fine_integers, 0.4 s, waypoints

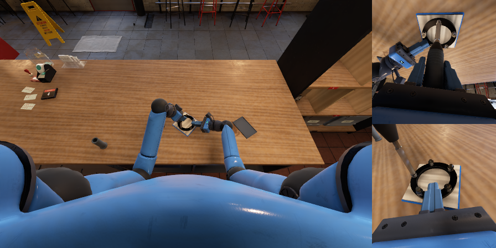R 527 -52 37, 33 83 -44, 93 -36 1, 0. L 507 27 168, 32 -39 -86, 78 62 1, 38. Base. Head 0 62. Camera 93 0 846, 47 0 -88, 0 -100 0
52667,-5233,3684,-18641,-12798,-11634,0,50684,2685,16846,11522,23796,-3055,3816,0,0,0,7,10830

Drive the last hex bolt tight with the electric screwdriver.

52553,-5194,3170,-18735,-12841,-11501,0,50722,148,19250,10454,24309,-2813,2536,-8,-17,4,18,10848
